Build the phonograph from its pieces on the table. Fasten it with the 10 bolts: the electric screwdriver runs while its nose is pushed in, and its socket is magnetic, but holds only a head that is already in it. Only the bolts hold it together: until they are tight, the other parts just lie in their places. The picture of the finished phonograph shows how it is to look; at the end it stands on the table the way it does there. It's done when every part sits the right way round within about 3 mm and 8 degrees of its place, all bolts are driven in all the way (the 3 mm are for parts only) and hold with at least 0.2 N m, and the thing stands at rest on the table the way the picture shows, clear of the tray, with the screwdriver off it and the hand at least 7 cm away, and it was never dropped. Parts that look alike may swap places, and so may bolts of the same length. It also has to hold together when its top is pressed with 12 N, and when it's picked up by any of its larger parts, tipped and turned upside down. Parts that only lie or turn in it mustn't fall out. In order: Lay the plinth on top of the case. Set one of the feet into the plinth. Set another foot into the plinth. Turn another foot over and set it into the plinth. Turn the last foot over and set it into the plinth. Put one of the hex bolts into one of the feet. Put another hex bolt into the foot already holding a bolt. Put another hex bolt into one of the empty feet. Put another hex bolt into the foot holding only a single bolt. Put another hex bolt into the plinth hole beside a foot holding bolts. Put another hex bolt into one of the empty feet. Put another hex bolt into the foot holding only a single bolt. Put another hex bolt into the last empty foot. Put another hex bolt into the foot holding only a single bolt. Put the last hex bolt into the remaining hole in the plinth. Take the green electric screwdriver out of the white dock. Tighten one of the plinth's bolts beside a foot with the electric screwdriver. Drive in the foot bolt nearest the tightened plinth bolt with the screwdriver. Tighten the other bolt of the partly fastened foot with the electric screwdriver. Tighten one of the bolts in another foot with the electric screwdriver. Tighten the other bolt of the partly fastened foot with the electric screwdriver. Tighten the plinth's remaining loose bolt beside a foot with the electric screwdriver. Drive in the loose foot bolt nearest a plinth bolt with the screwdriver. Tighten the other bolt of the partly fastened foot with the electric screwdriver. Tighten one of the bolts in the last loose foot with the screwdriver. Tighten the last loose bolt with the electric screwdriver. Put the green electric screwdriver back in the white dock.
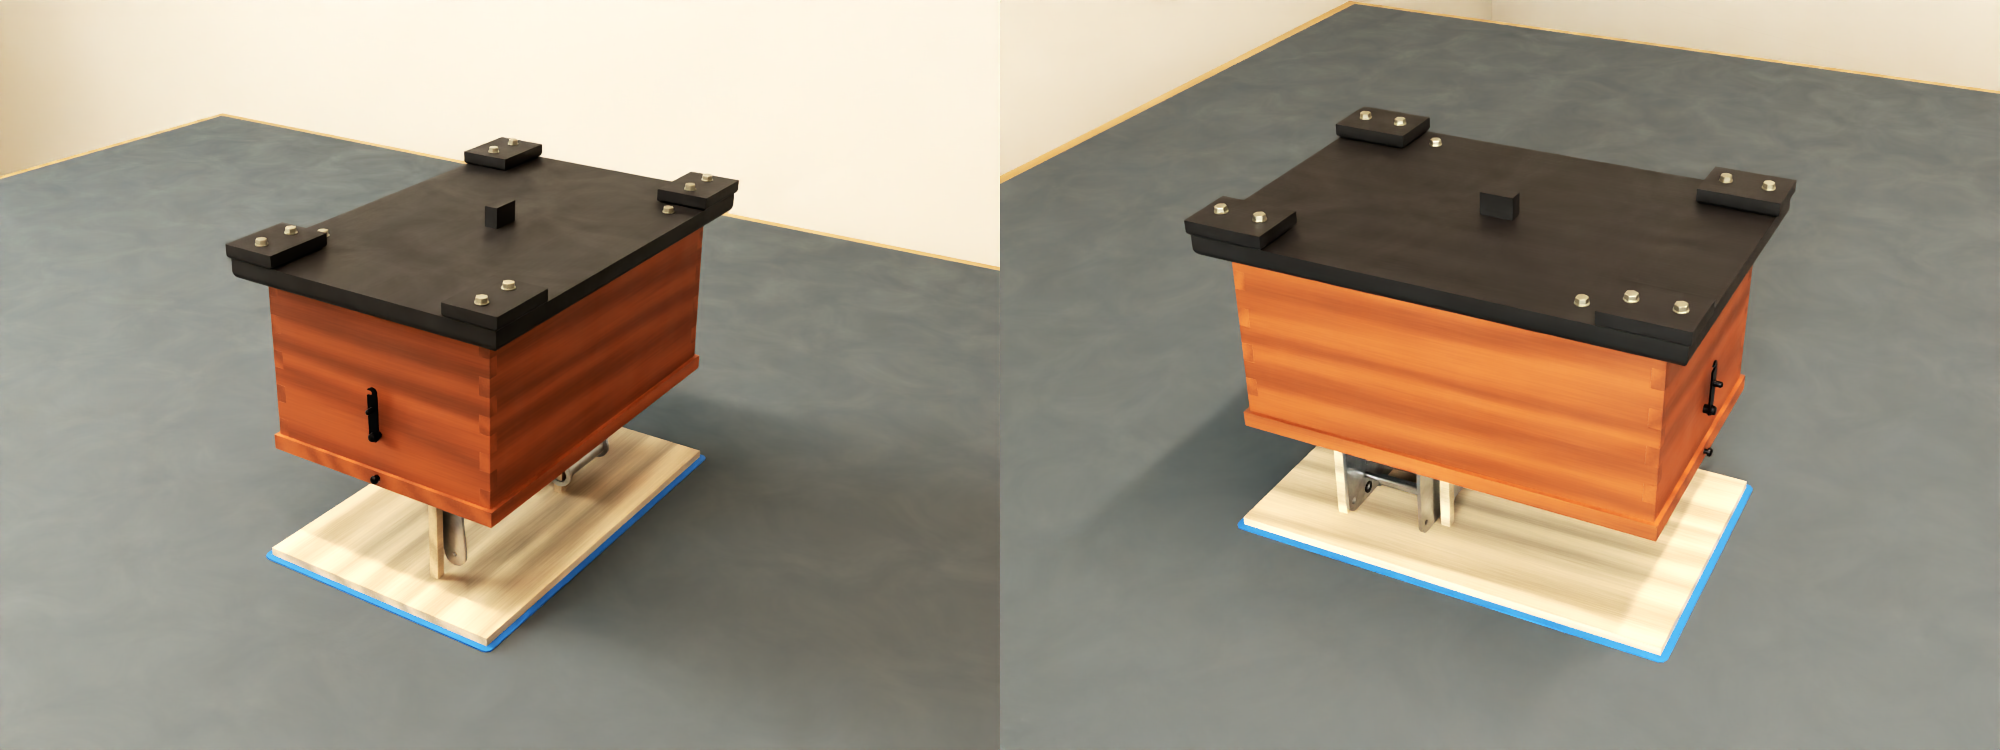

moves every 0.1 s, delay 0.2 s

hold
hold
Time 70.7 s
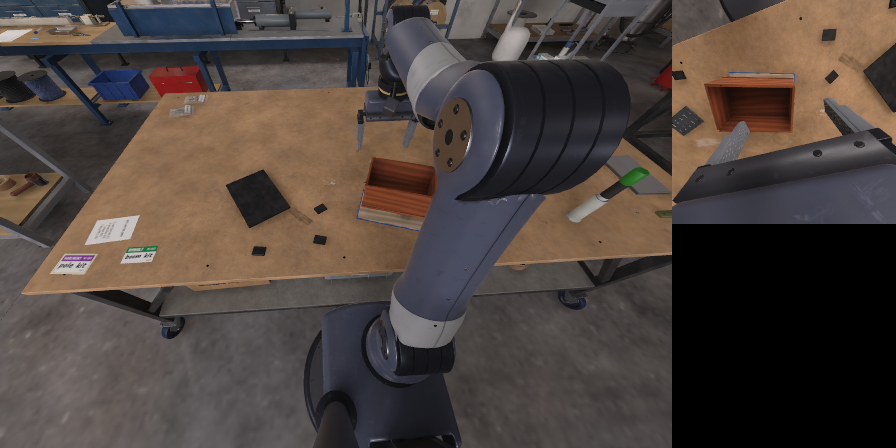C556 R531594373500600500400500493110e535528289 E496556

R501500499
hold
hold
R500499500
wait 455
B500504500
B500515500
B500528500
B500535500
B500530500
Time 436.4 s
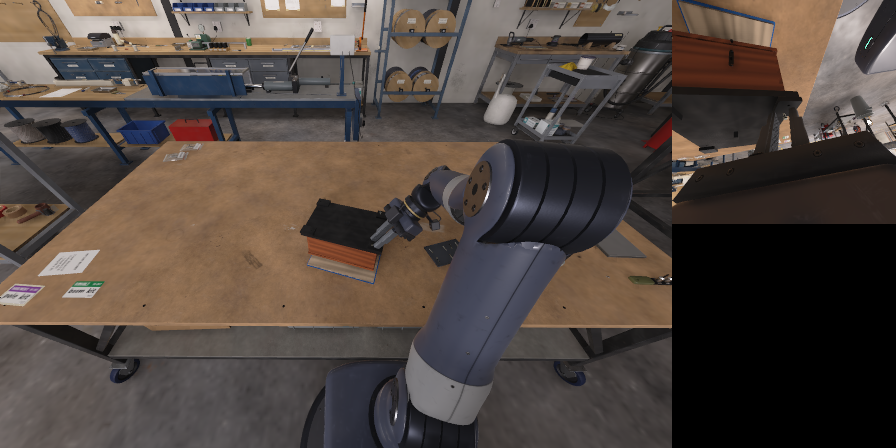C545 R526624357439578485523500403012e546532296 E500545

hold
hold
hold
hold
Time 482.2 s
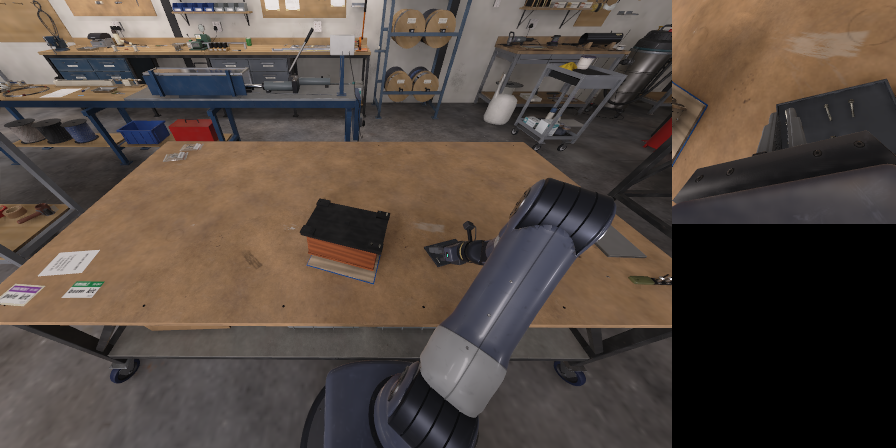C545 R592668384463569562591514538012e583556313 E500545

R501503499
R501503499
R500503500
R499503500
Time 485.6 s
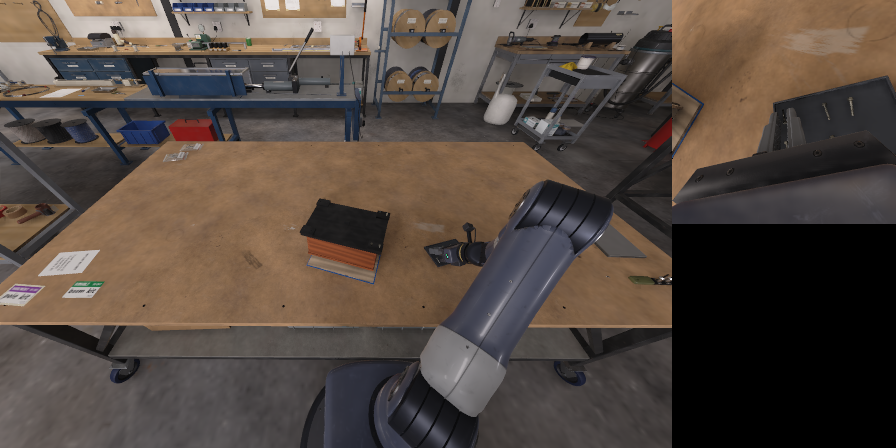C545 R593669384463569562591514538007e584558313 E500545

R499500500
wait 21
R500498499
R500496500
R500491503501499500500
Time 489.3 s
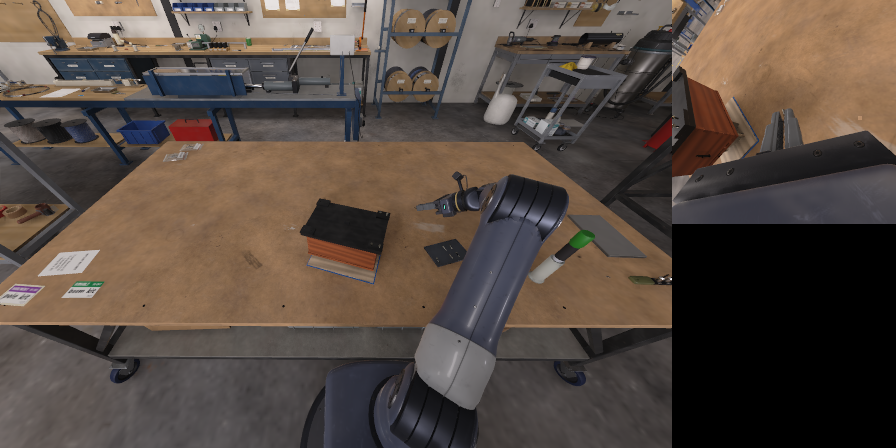C545 R576636411432559544568527568006e576560321 E500545

R461467499487484496500
R461470494484486493500
R462472489482488489500
R461474486481491485500
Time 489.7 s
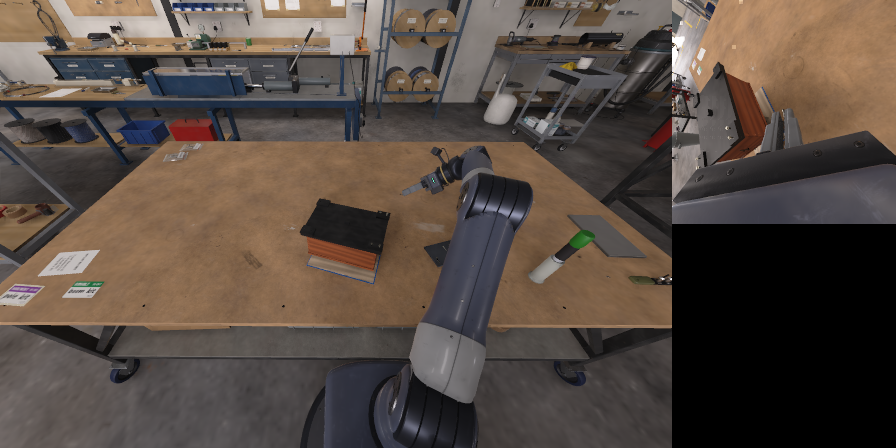C545 R559621412427567515552539576006e569563328 E500545

R462478485482495482500
R462483485484498480500
R459487484486501477500
R459492481488502475500
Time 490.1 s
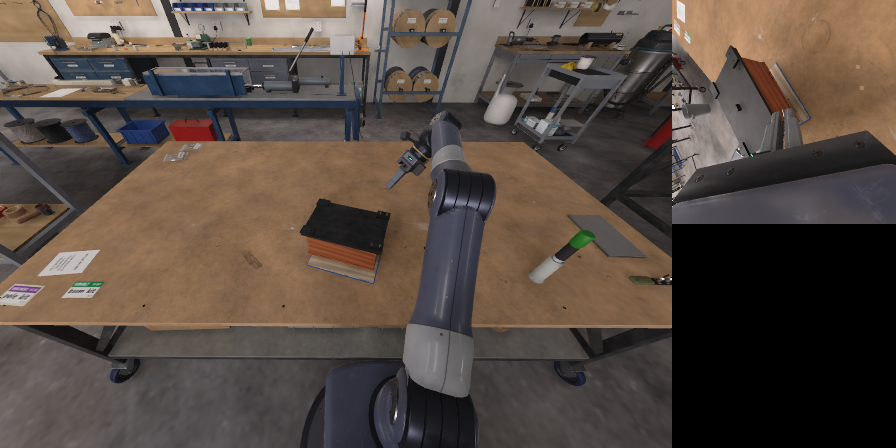C545 R543611407446583486554547569006e557563332 E500545

R461495477490503474500
R467500471491502475500
R473503464491500476500
R481506456490498477500
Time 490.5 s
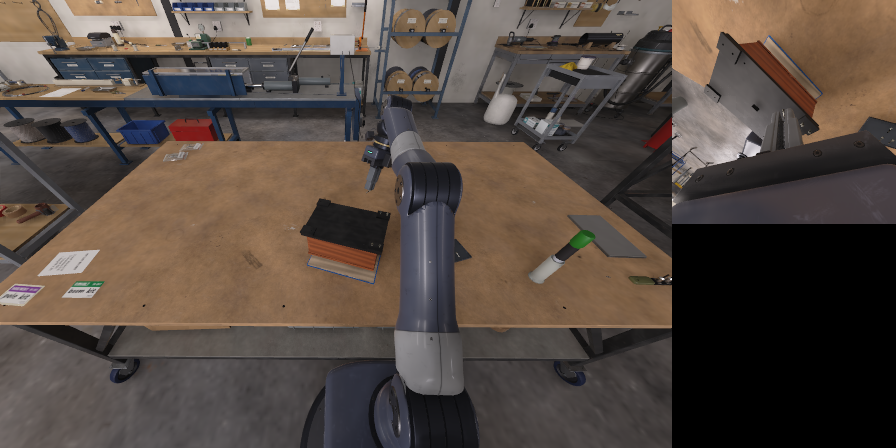C546 R523609400479593471571535561006e539559333 E500545

R489506451490497479500
R495507449491495481500
R500509450491493482500
R504512454492493484500
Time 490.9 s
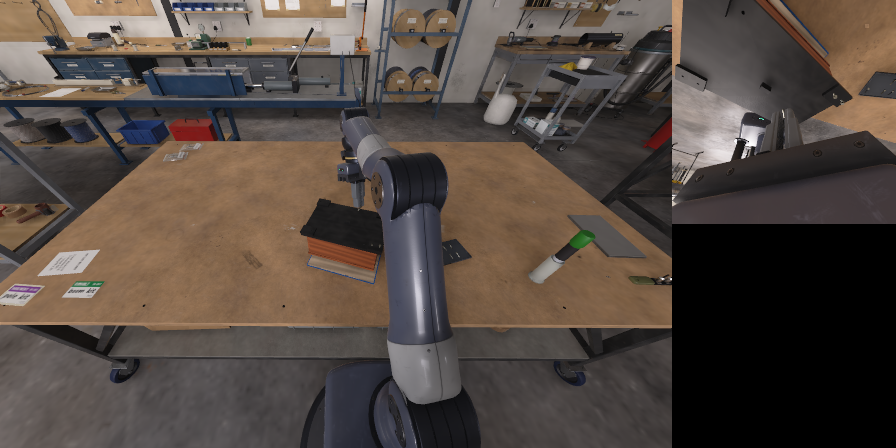C546 R516612380513590458578517560006e526551324 E500545

R506514462495494488500
R506515472497495492500
R505514484498496495500
R503512492
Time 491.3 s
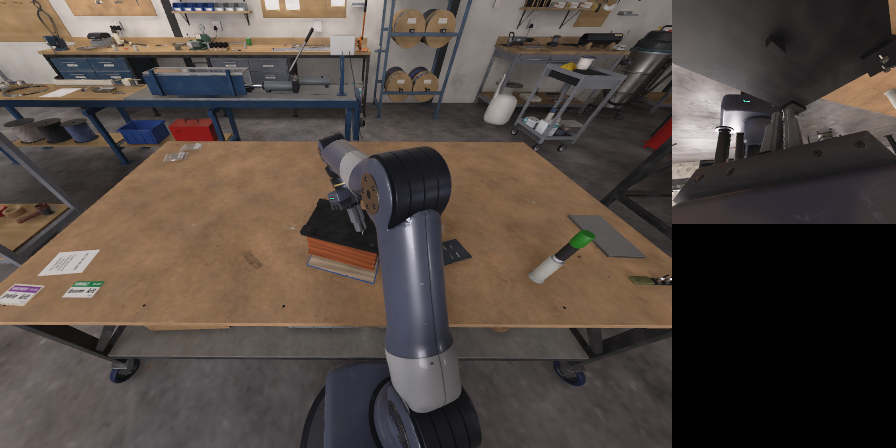C545 R517618362537580453575505566006e522544314 E500545

R501508496499499499500
R501504498
hold
hold
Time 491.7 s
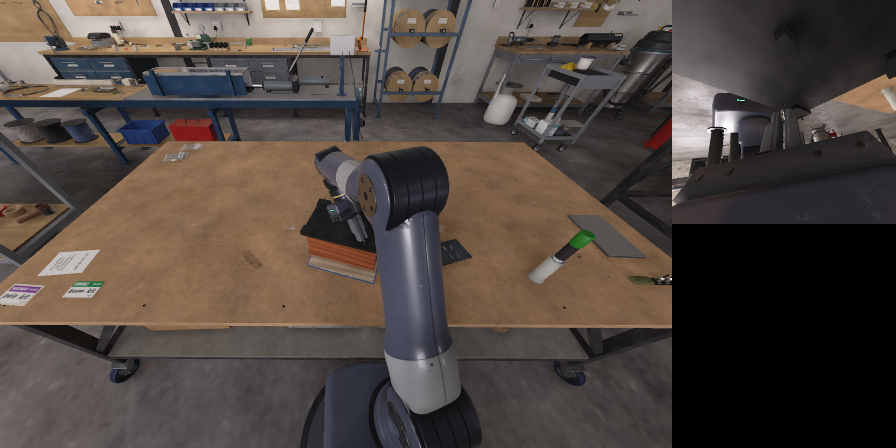C545 R518623359541578452573504569006e520543313 E500545

hold
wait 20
R501501500
R501502501
R502503501
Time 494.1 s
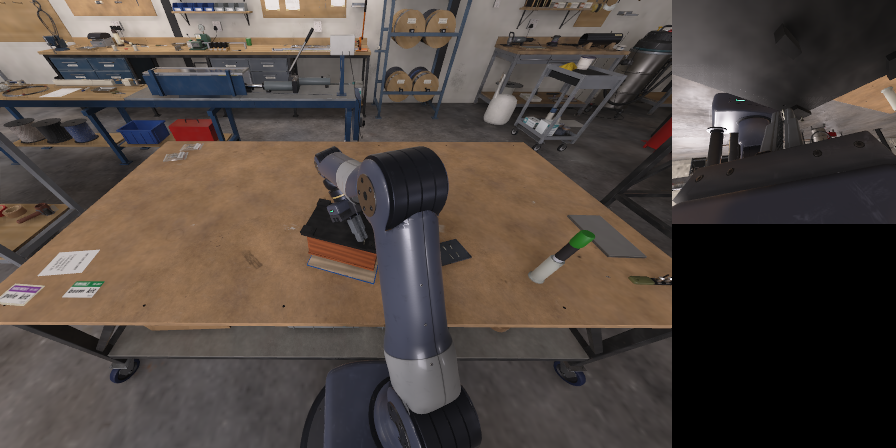C545 R518623359541578452573504569006e520544314 E500545

R502504500
R501504499
R501499499
hold
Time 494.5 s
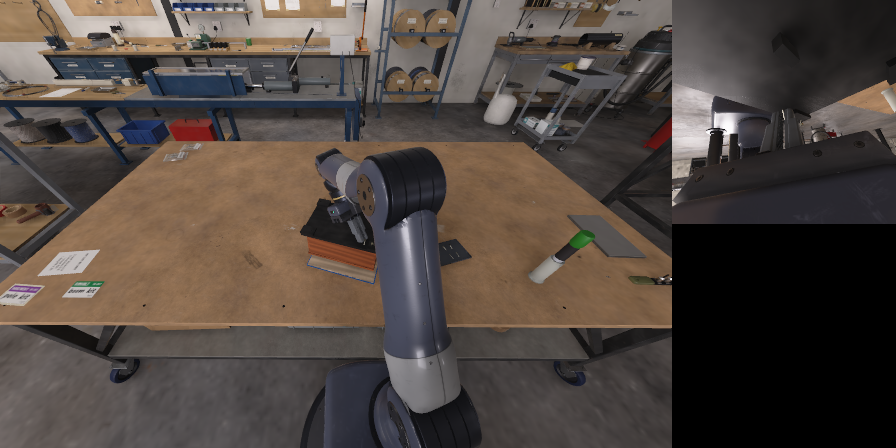C545 R518624359541578452573504569006e520544315 E500545

hold
hold
hold
hold
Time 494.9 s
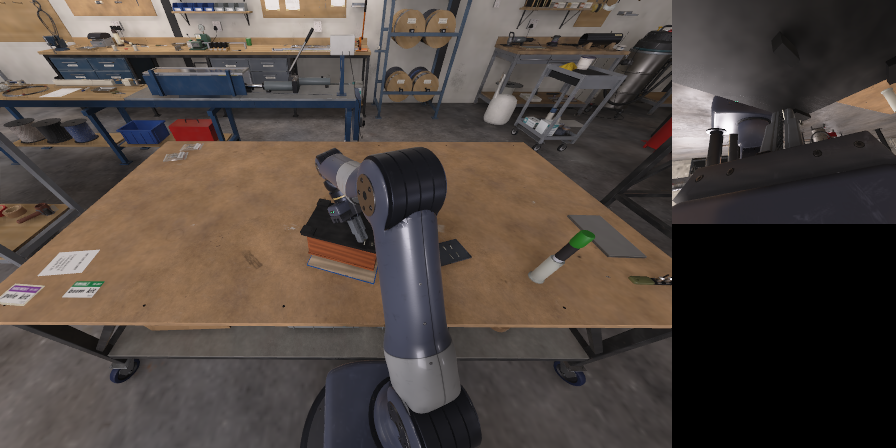C545 R519624359541578452573504569006e520544314 E500545

hold
hold
hold
hold
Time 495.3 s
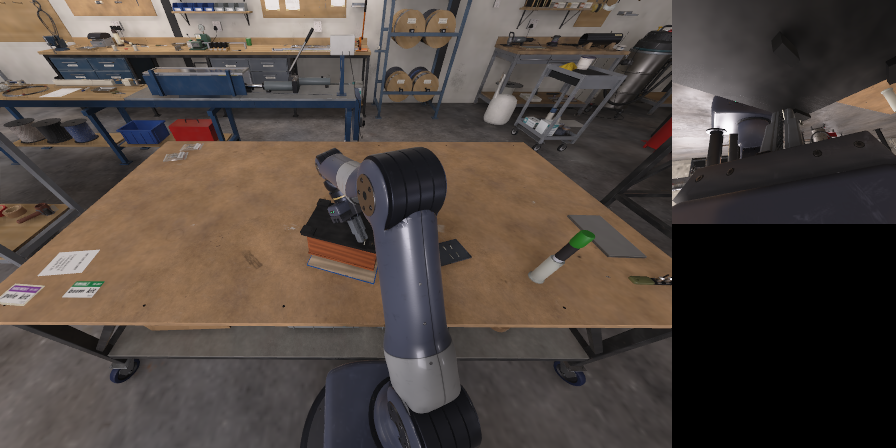C545 R519624359541578452573504569006e520544314 E500545

hold
R500499500
R500500500
R500501499
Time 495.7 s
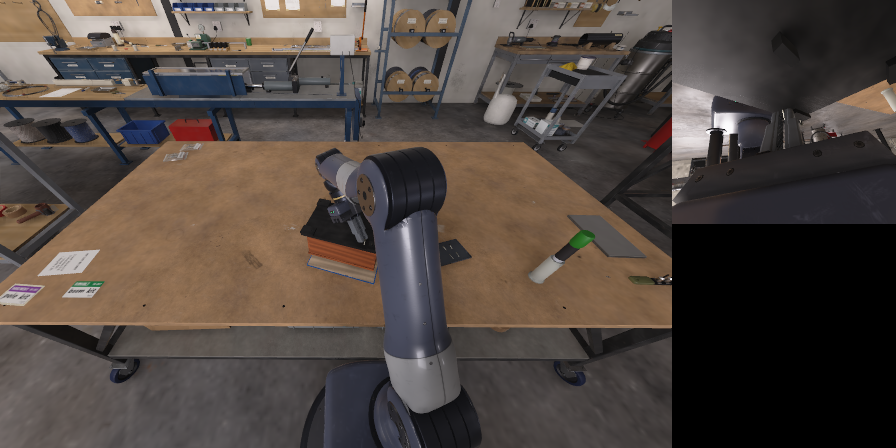C545 R519624359541578452573504569006e520544314 E500545

R501503499
R501504499
R501503499
hold
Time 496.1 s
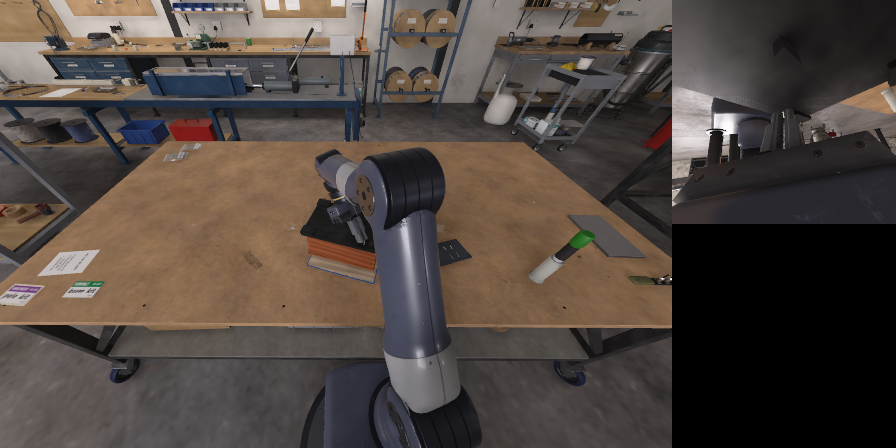C545 R518625359541578452573504569006e520544315 E500545

hold
hold
hold
hold
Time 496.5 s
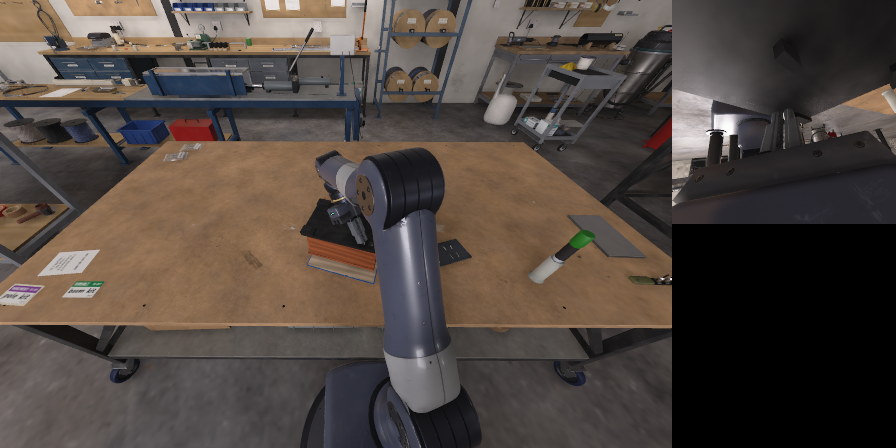C545 R518626359541578452573504569006e520545315 E500545

hold
hold
R500499500500500500514
R500499500500500500504
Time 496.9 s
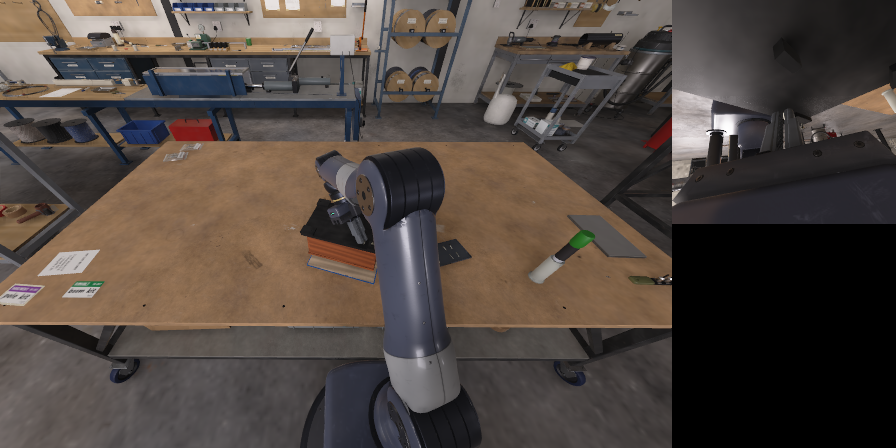C545 R518626359541578452573504569006e520545315 E500545

hold
hold
hold
hold
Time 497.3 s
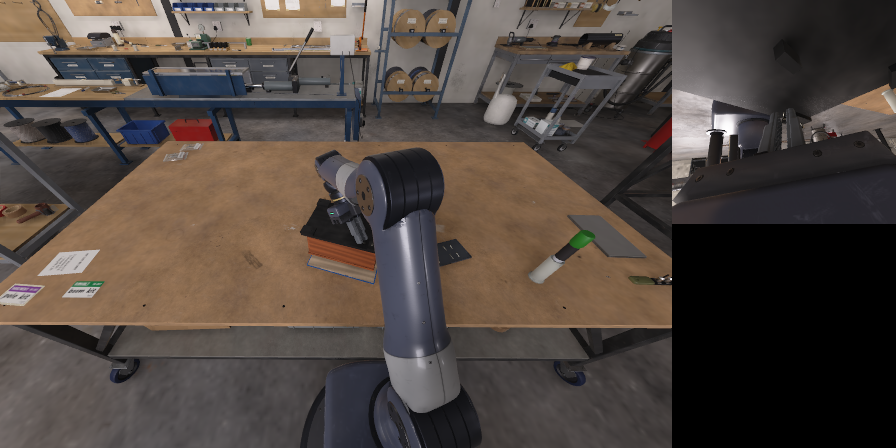C545 R518626360541578452573504569010e520545315 E500545

hold
hold
hold
hold
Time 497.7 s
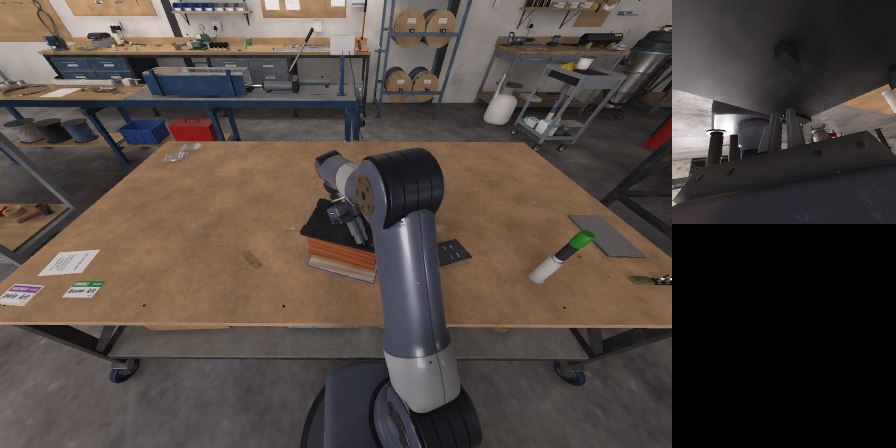C545 R518626360541578452573504569010e520545315 E500545

hold
hold
hold
hold
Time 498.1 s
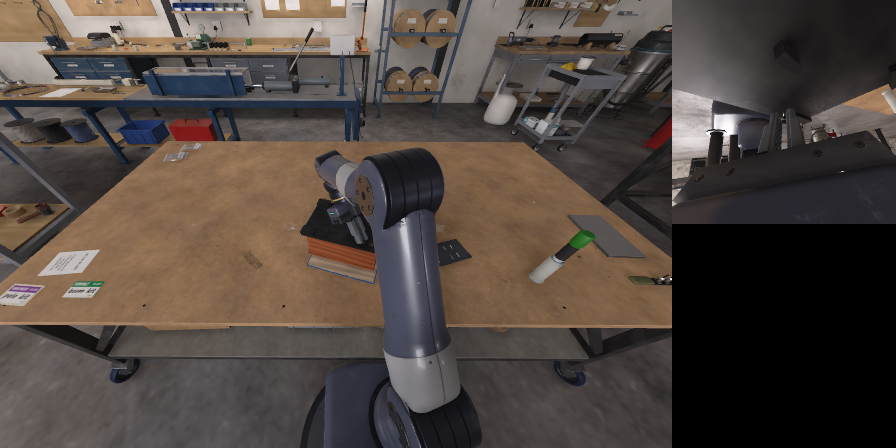C545 R518626360541578452573504569010e520545315 E500545

hold
hold
hold
hold
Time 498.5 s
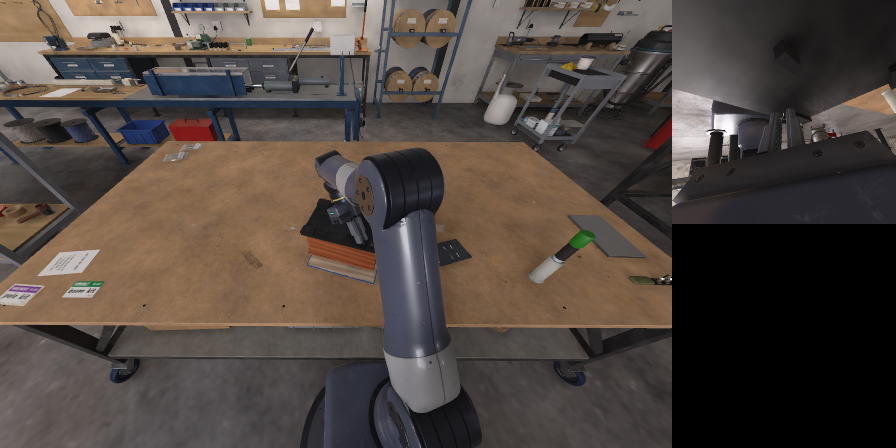C545 R518626360541578452573504569010e520545315 E500545

hold
hold
hold
hold
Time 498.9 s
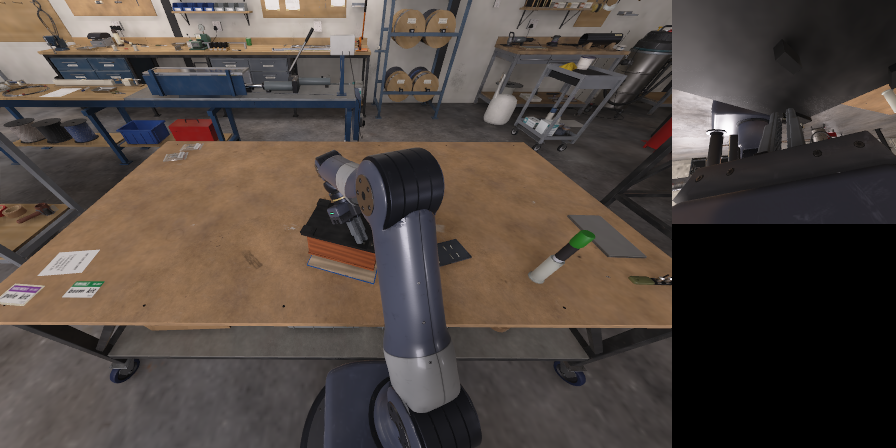C545 R518626360541578452573504569010e520545315 E500545

hold
hold
hold
hold
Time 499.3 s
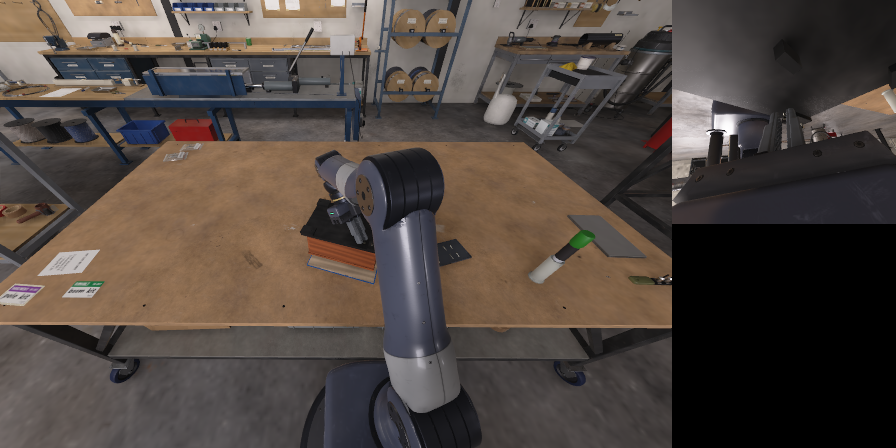C545 R518626360541578452573504569010e520545315 E500545

hold
hold
hold
hold
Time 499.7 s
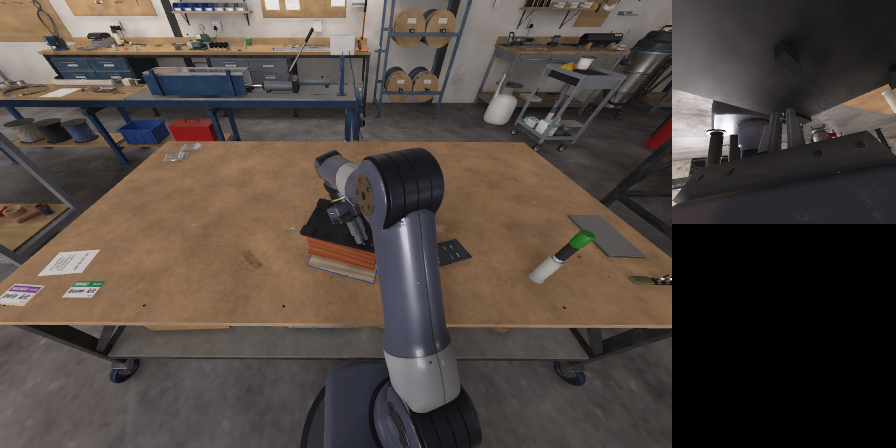C545 R518626360541578452573504569010e520545315 E500545

hold
hold
hold
hold
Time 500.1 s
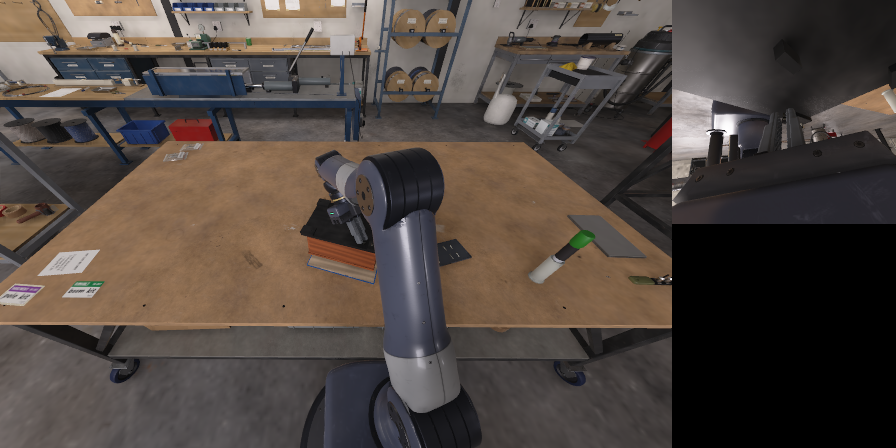C545 R518626360541578452573504569010e520545315 E500545

hold
hold
hold
hold
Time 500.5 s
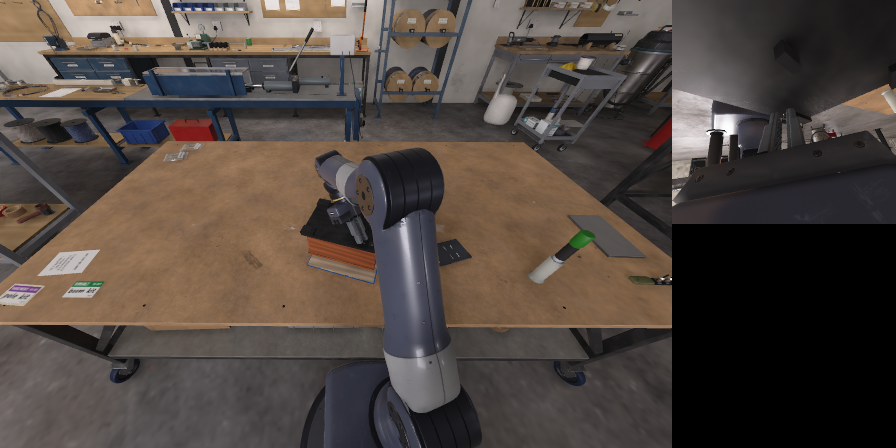C545 R518626360541578452573504569010e520545315 E500545

hold
hold
hold
hold
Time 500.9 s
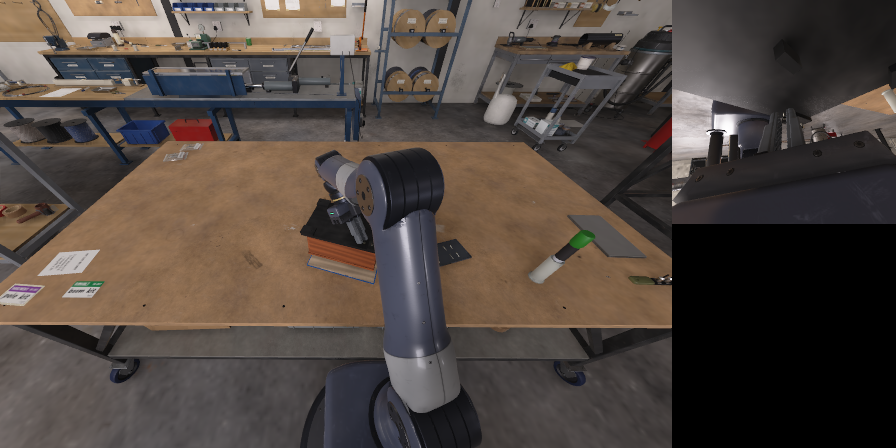C545 R518626360541578452573504569010e520545315 E500545

hold
hold
hold
hold
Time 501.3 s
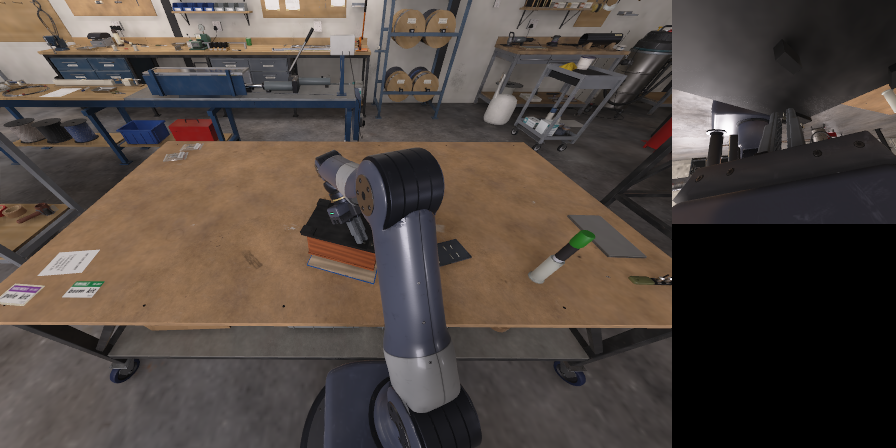C545 R518626360541578452573504569010e520545315 E500545

hold
hold
R501498499
R500494500
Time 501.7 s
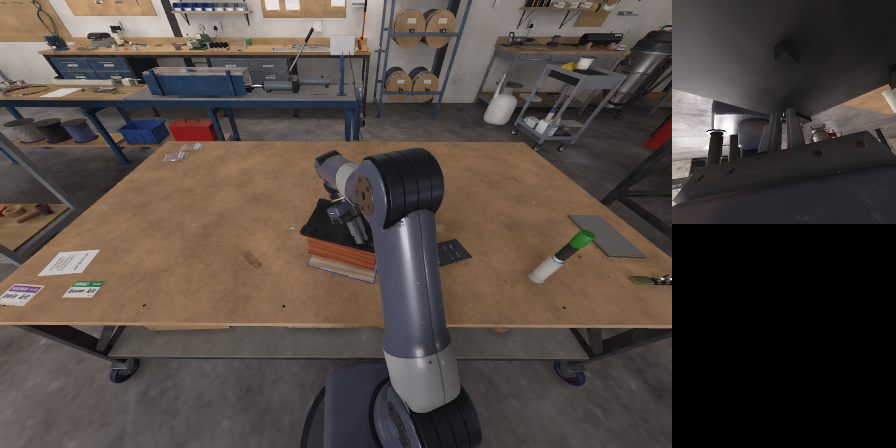C545 R518626360541578452573504569010e520545315 E500545

R499489499
R499484497
R501483488
R504487476
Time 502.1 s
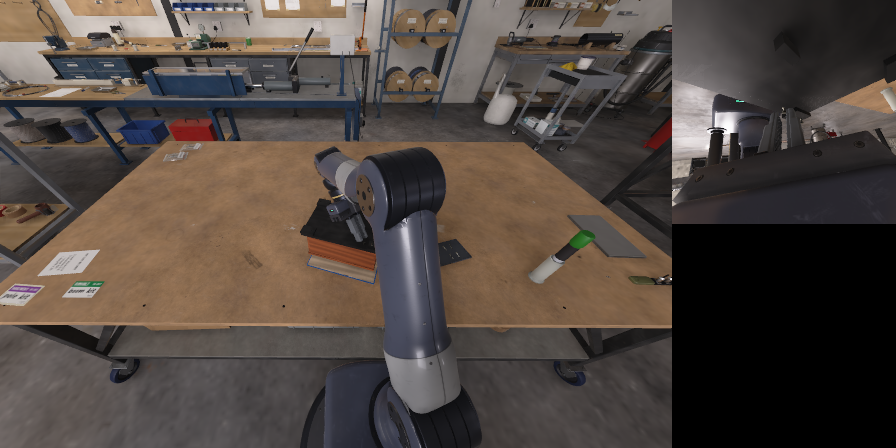C546 R518622359541578452573504569010e520544314 E500545

R508492463
R510497454
R510500452
R509500454
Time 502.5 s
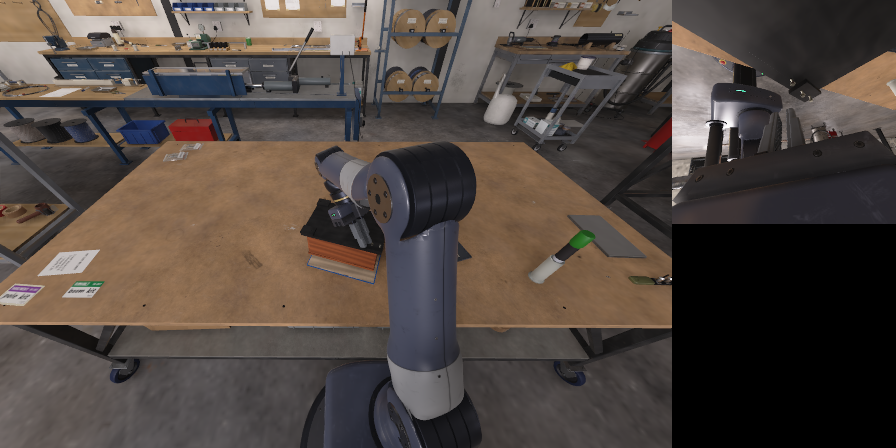C546 R520618348541578452573504569010e522538305 E500545

R508499462
R506499474
R503500486
hold
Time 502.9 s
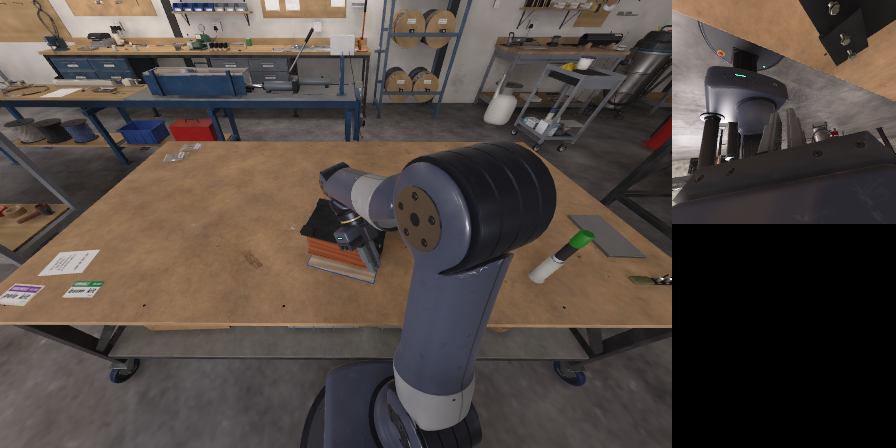C545 R524618330541578453572504569010e527531291 E500545

R501499499
hold
hold
hold
hold
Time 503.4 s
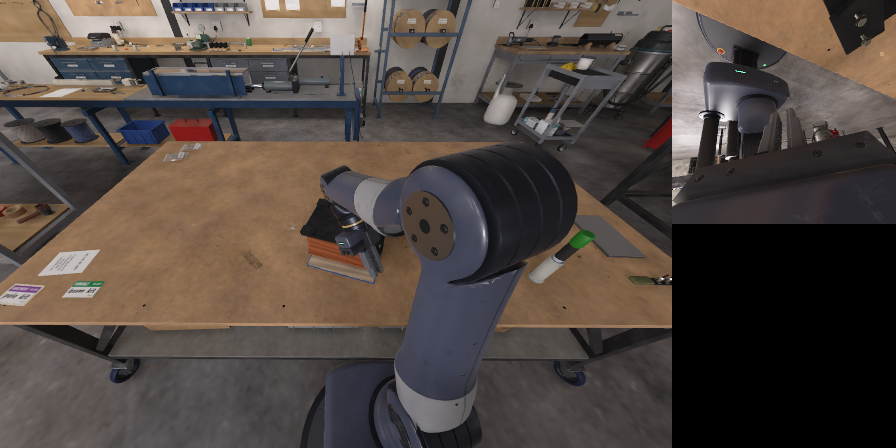C545 R524618327541578452573504569010e528530288 E500545

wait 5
B500497500
B500488500
B500473500
B500458500
B499449500
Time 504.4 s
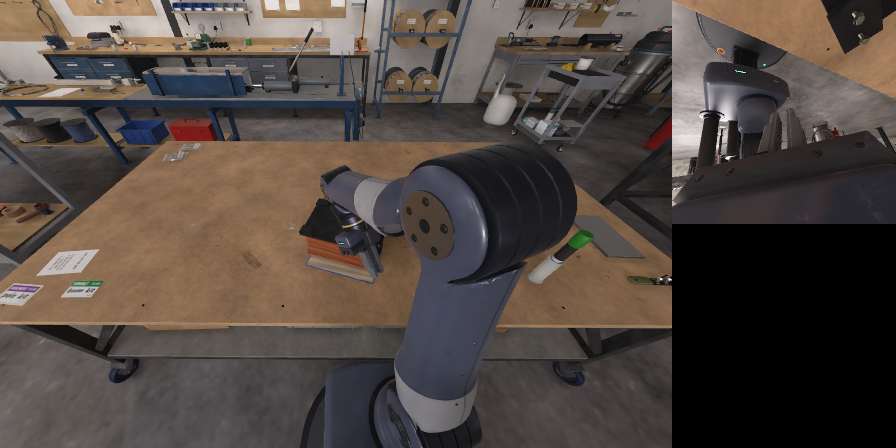C545 R526617326540578451574504567010e529529286 E500545

B499446500
B500448500
B500456500
B500468500
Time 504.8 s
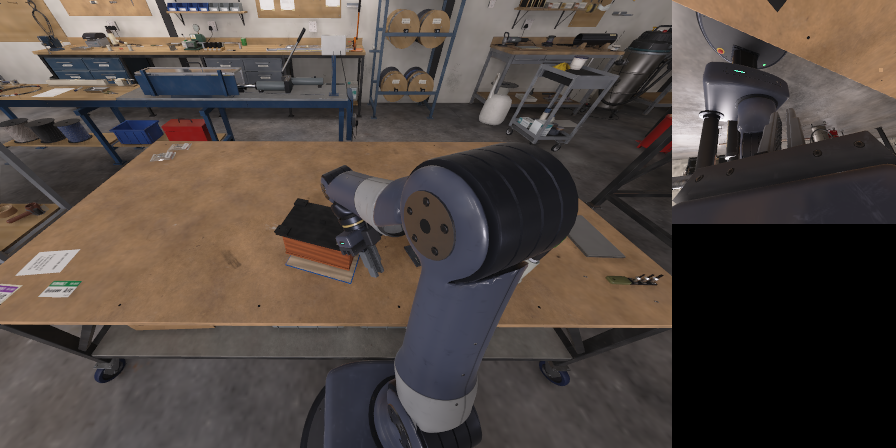C545 R528623327541578452573504568010e531535287 E500545

B499484500
hold
hold
hold
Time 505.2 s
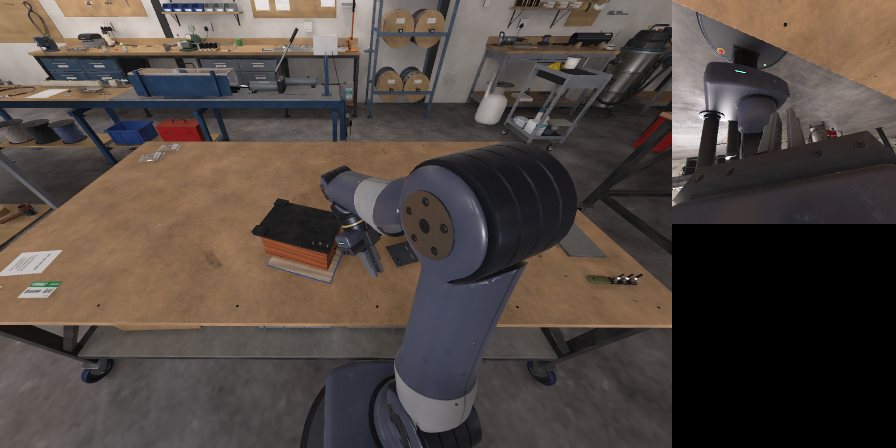C545 R527618324540578452574504567010e529530284 E500545

hold
hold
hold
hold
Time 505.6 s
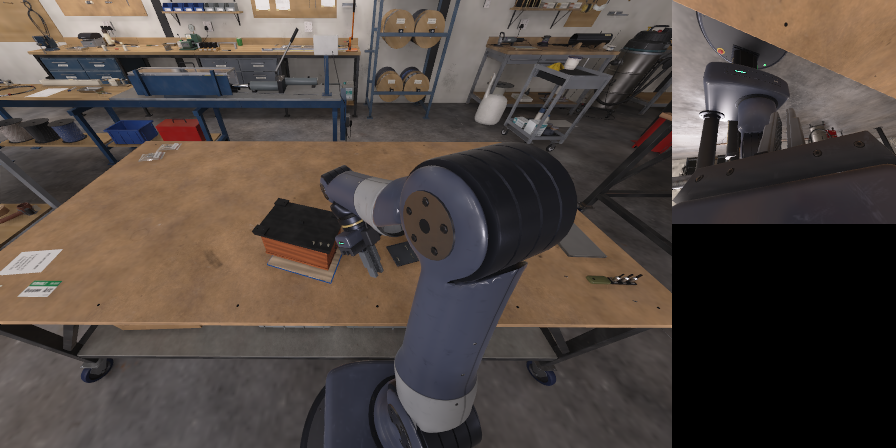C545 R529618323540578452574504568010e532530284 E500545

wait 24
R501500501499499501505
R501501503498497502500
R502502508496494504500
R502503515494490507497
R503504521491485511500
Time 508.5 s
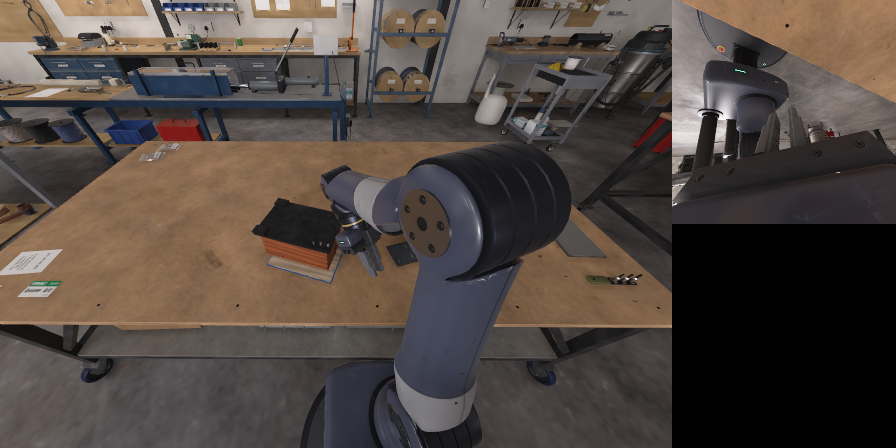C545 R529618325540577451571507570015e532530285 E500545

R505506526489482514500
R506508529488480515500
R507510530488478516500
R508511530488478517500
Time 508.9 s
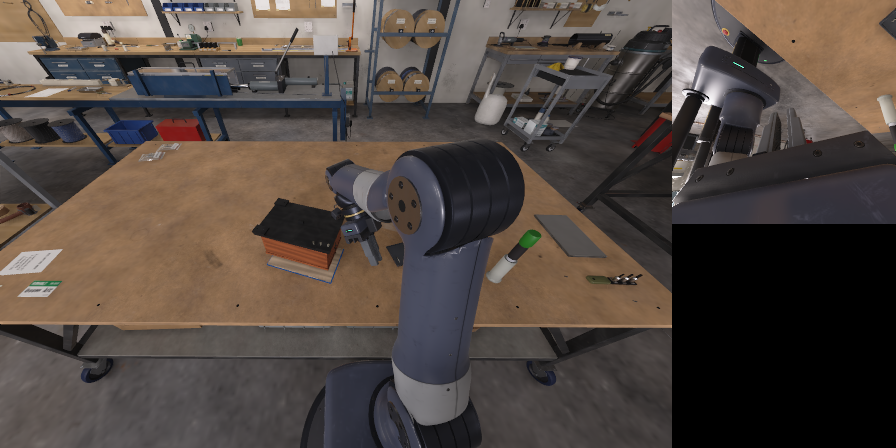C545 R531621335538577449550529582012e531533293 E500545

R511511530488478517500
R513512530488478518500
R514514528488478518500
R515515527488477518500
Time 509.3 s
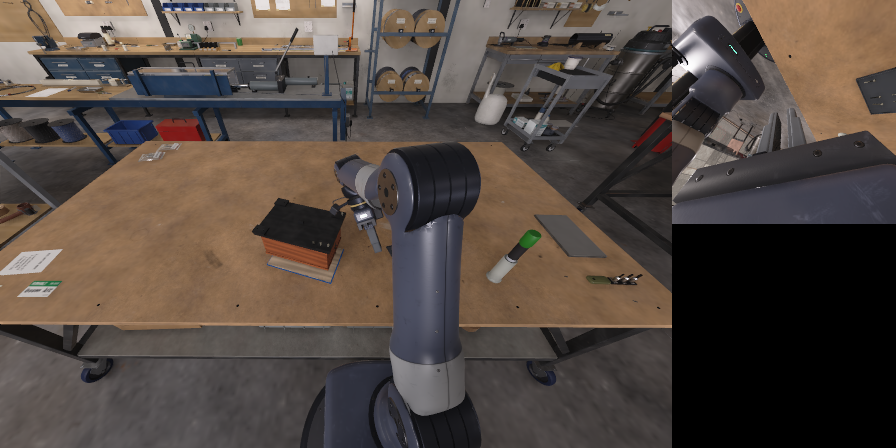C545 R535625349535577447511553584012e531540306 E500545

R516515526489478518500
R517515525489478518500
R518516524490478518500
R519517523490478518500
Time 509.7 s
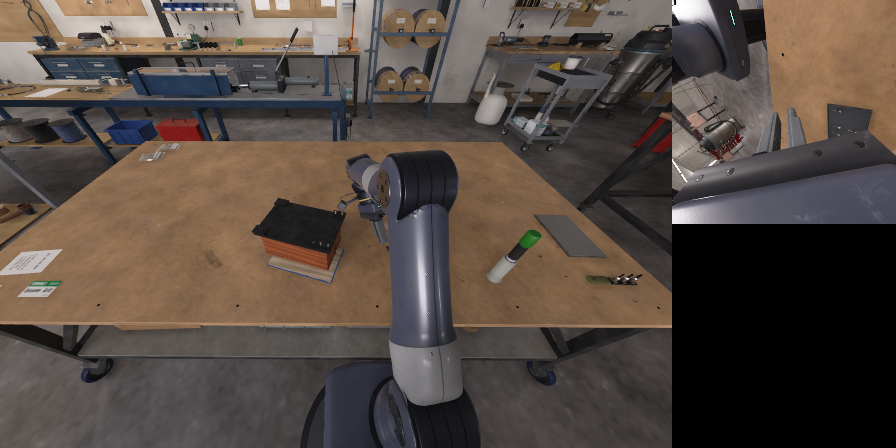C545 R541632361532577444468564569012e533548318 E500545

R521519521490478519500
R522520519490478519500
R523520518490478519500
R524520518490478519500
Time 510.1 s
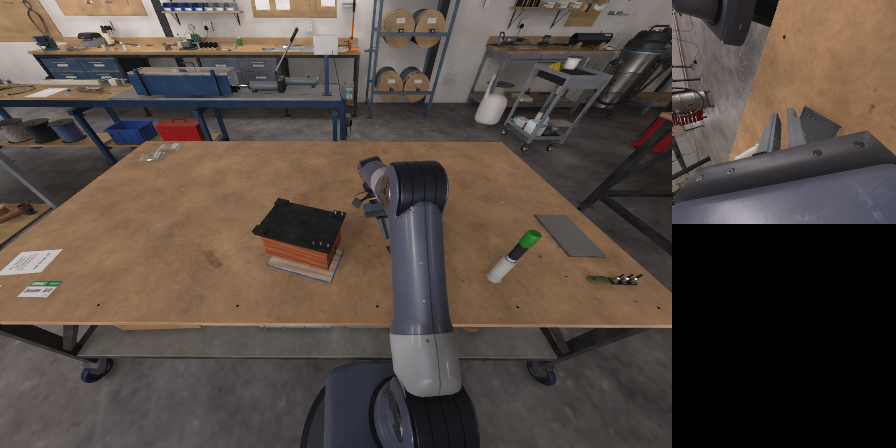C545 R550640371529576442431558542012e537558328 E500545

R524520516491478519500
R524521514491478520500
R526522512491478520500
R526523510492479519500
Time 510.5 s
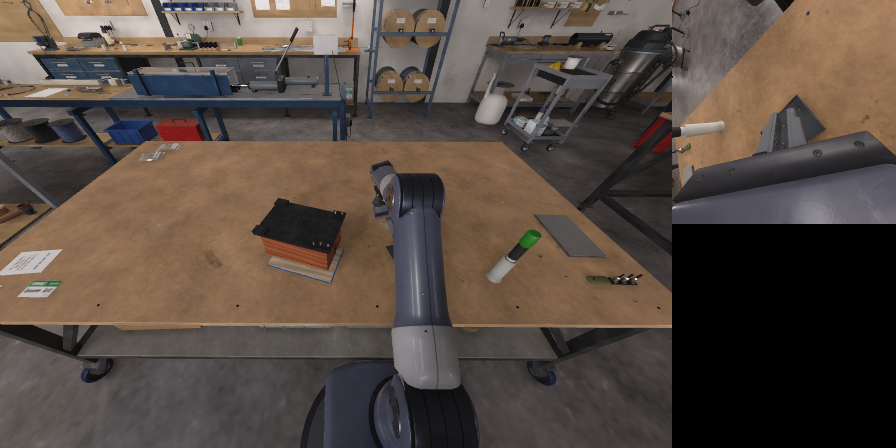C545 R560650379526576440408538507012e543569336 E500545

R523523508493481517500
R519521505495485514500
R514518503496489511500
R508513501498493507500
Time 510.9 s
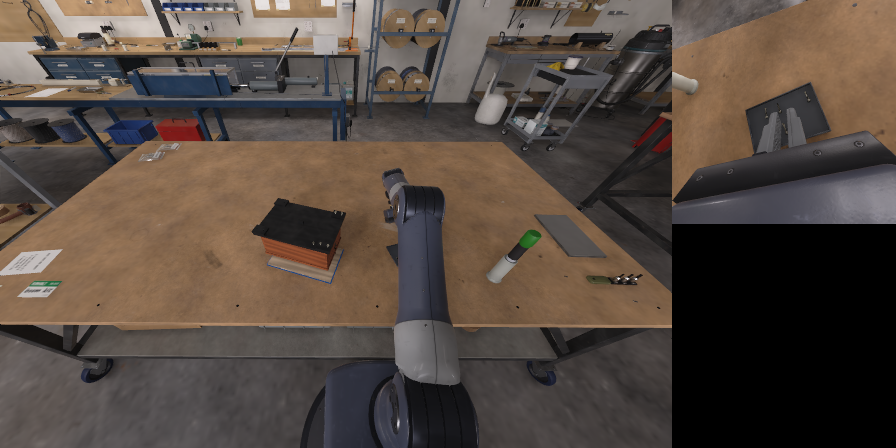C545 R571660384523575438403510476012e549581342 E500545

R504510501499496503500
R502505500
hold
hold
